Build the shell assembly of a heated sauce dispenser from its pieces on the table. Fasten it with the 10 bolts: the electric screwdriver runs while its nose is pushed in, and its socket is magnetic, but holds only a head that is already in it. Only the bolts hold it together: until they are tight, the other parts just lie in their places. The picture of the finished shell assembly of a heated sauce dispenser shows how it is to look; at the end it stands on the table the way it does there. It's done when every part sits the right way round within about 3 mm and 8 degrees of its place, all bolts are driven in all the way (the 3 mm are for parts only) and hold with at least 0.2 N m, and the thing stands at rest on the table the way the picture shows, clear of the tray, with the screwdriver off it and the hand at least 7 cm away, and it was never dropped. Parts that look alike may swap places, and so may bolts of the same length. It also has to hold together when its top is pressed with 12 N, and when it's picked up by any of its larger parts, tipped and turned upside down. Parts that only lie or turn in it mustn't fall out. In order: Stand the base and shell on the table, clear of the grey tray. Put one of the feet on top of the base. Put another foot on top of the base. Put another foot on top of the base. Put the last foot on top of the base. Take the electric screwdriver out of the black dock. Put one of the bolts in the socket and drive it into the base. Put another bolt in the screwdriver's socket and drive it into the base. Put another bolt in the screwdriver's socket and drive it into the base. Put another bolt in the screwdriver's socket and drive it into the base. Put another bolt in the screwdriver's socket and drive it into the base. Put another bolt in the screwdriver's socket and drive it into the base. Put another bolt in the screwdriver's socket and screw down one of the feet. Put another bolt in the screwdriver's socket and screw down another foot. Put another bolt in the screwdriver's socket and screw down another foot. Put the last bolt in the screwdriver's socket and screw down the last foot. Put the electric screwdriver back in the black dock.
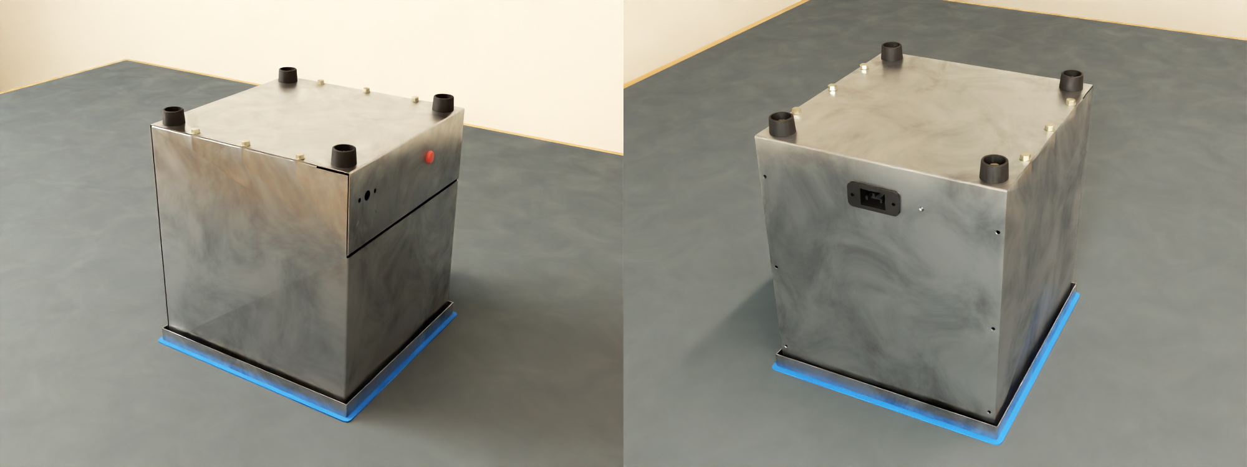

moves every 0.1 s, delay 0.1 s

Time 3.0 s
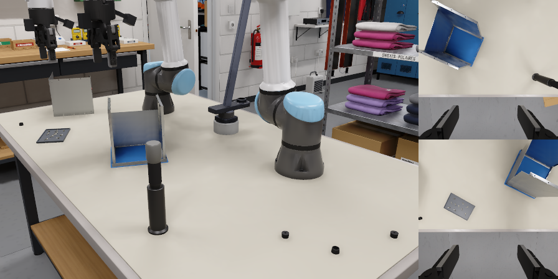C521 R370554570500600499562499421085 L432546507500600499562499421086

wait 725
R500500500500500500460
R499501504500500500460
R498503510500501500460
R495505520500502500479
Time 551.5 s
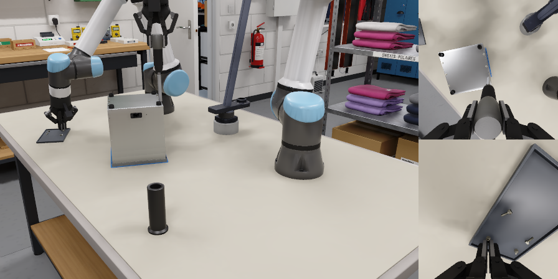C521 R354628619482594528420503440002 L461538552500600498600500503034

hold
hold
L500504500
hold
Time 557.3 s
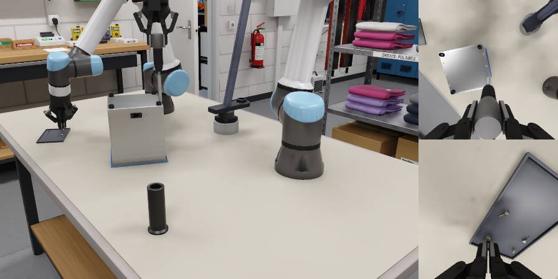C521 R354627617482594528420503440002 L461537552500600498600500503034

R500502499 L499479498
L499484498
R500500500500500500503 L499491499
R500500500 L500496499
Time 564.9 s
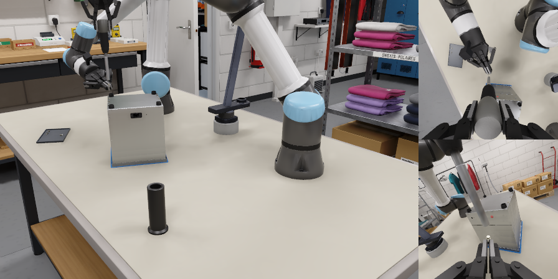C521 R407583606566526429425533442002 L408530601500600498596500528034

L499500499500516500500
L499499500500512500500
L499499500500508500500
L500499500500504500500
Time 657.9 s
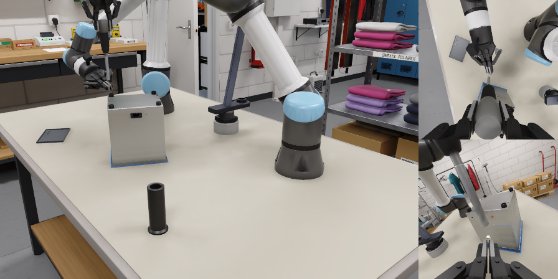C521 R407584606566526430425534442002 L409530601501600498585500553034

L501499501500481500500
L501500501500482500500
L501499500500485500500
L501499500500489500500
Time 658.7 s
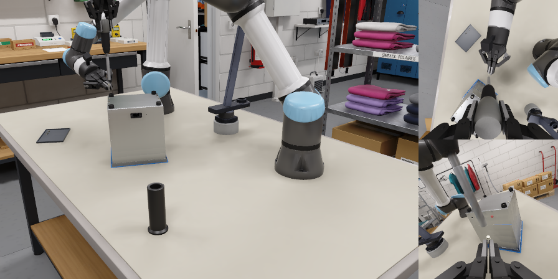C521 R407584606566526430425534442002 L409531601501600498560500580034

hold
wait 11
L499500501
L498501504
L498503505
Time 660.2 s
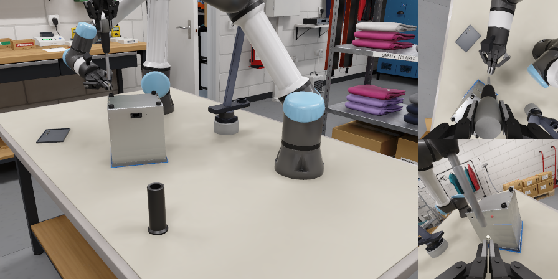C521 R407584606566526430425534442002 L409531602501600498561501580034

L498505504
L499505503
L499504502
L500503501
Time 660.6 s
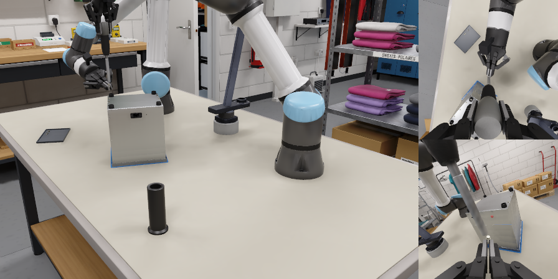C521 R407584606566526430425534442002 L408533603501600498561500580034

L500502500
L500501500
L500501499
R500499500 L500501499
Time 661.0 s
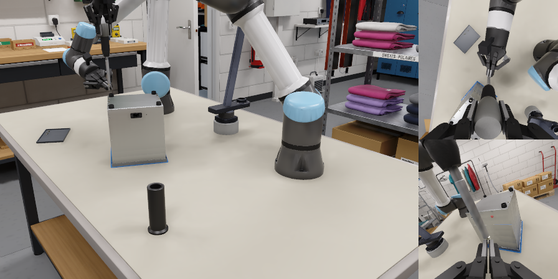C521 R407584606566526430425534442002 L408534603501600498561500580034

L499501499
hold
L499501499
L499500499
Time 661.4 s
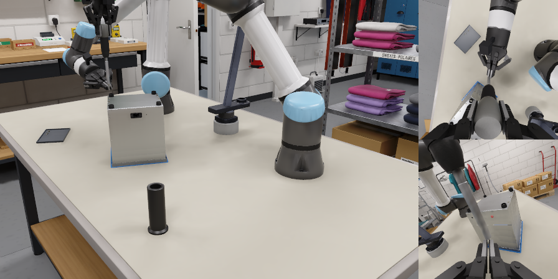C521 R407583606566526430425534442002 L408535603501600498561501580034

L498500499
hold
L499500499
R500500500498500502500 L499500499
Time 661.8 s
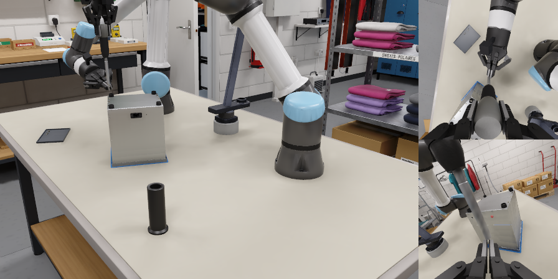C521 R407583606566526430425534443002 L408535603502600499561500580034

R500500499495500507500 L499501499
R499499499492500511500
R499499499490500512500
R499500499490499512500
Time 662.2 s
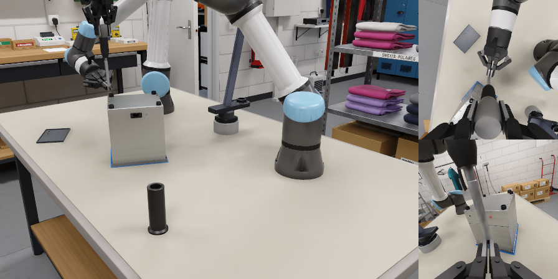C521 R407583606563527427422520440002 L407535602502600499561500580034

R499500499490500512500 L500500500
R499499499492500510500 L500500501499502501500
R499499500496500505500 L501500501499507501500
L501500501500512501500
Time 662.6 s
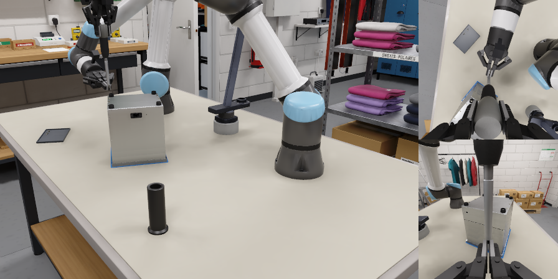C521 R407583605559528424421500439002 L408535603502600499563500578034

L500500500500514501500
R500500500 L499500500500514500500
L500500500500513500500
L500500500500511501500
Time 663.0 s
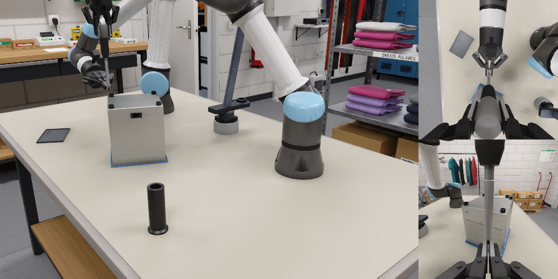C521 R406584605559528424421499439002 L408535603501600499577500563034

L500500500500506501500
L500500500500502500500
hold
hold
hold
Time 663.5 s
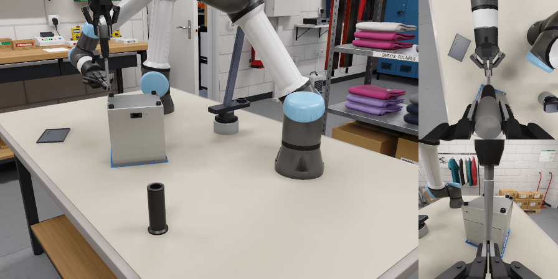C521 R407584605559528424421500439002 L408535603501600499582500557034

hold
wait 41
R500500500500500500505
R500500500500500500503
hold
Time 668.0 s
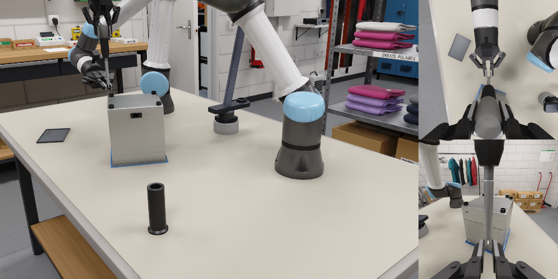C521 R407584605559528424421500439011 L408535603501600498582500557034

hold
hold
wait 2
L500496500
L500491500
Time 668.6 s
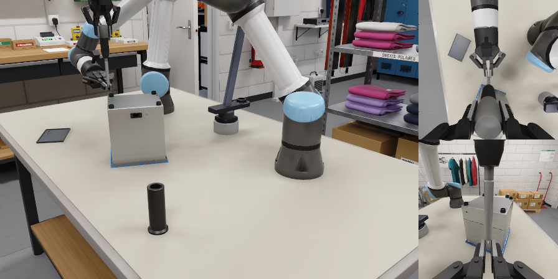C521 R407584605559528424421499439008 L408535603501600498582500557034

R498499503 L507489497
R495497507500500500504 L518489491
R486499512502499503500 L530491485
R475504515504497506500 L538494481
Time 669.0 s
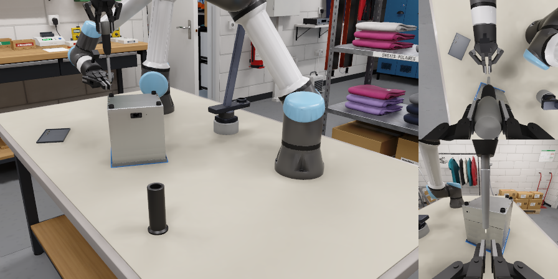C521 R406583607559528424421499439010 L411531601501600498582500557034

R466513513508494511500 L543497479
R460522509512492517500 L544497478
R456527505514491520500 L544497478499500500500
R455529504515491521500 L543498477
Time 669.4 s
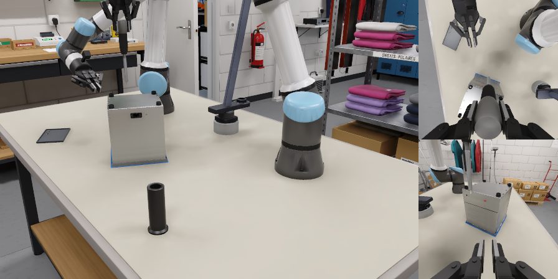C521 R392588612558545432426494433012 L429530592500600499582500557034

R455530504515491521500 L541498478
R455529504515491522500 L539498480
R454529504515491522500 L530501485
R453529504515492522500 L519506491
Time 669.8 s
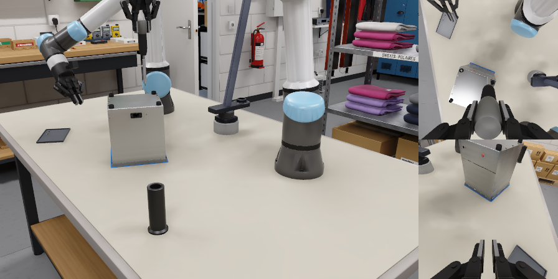C521 R372601614549573453440490421012 L447530583500600498582501557034

R455529504514492522500 L509508496
R455528504514491523500 L503504499
R457527504514492521500 L500501500
R461524503513493519500 L500501500
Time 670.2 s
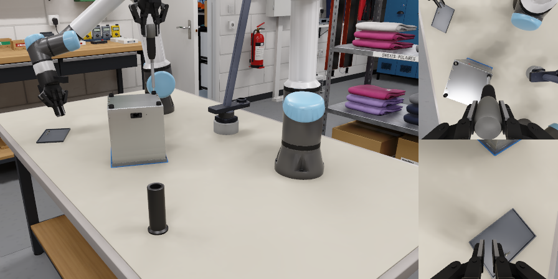C521 R352614616528593476454490412012 L452533580501600498582501557034

R469518502510494516500 L500502500
R480512501506496511500
R490506501503498506500 L500500500
L500500500
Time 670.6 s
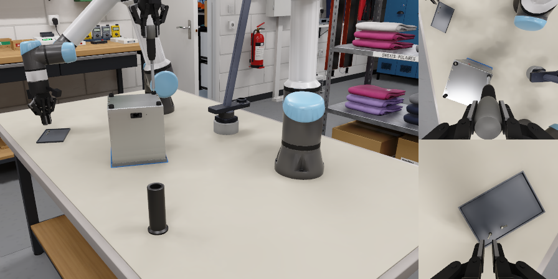C521 R339622618509599491464495407012 L452534580501600498582501557034

hold
L500500500
hold
hold
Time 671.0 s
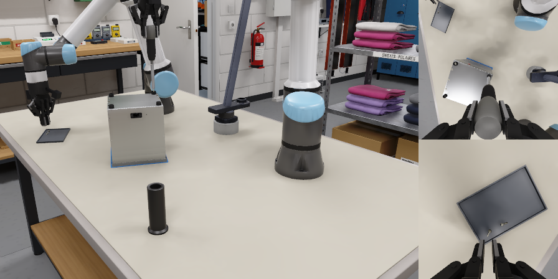C521 R338622618507599492464495407012 L452534580501600498582501557034

hold
hold
hold
hold
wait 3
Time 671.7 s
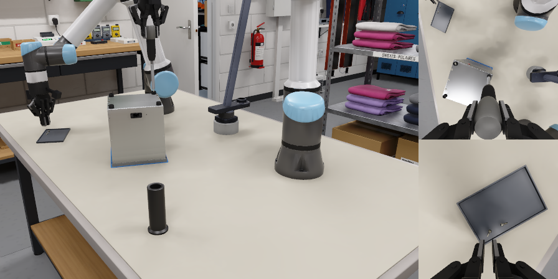C521 R338622618507599492464495407012 L452534580501600498582501557034

hold
hold
hold
hold
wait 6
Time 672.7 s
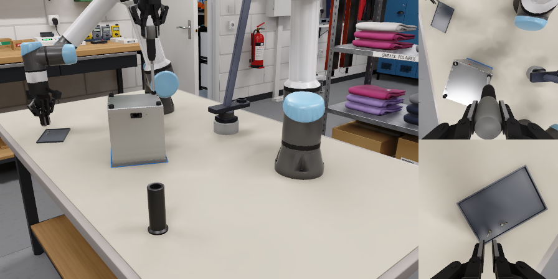C521 R338622618507599492464495407012 L452534580501600498582501557034

hold
hold
hold
hold
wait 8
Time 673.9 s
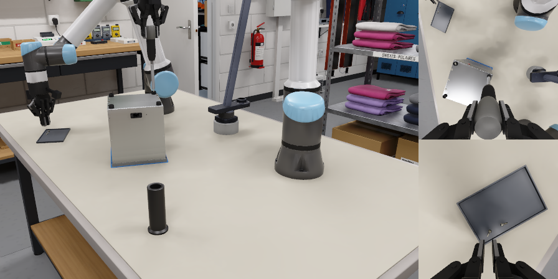C521 R338622618507599492464495407012 L452534580501600498582501557034

hold
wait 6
R501502499
R504504497
R508506496 L500500500
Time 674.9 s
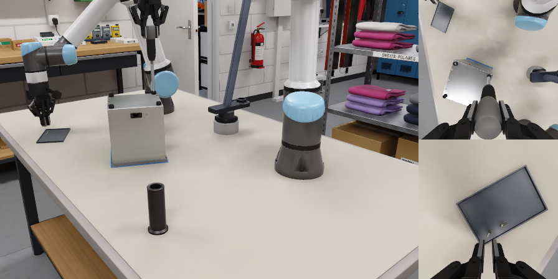C521 R339623617507599492464495407012 L452534580501600498582501557034

R511507494 L500501500
R510507495
R506507497
R502505499
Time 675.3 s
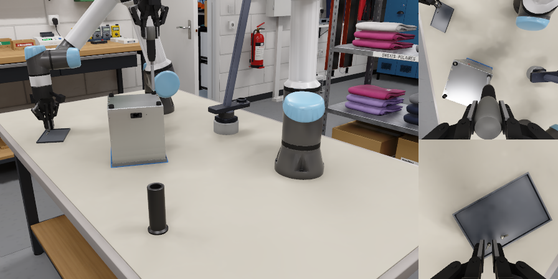C521 R343626615507599492464495407012 L452535580501600498582501557034

R501503499
R500502500 L500500500
R500503500
hold
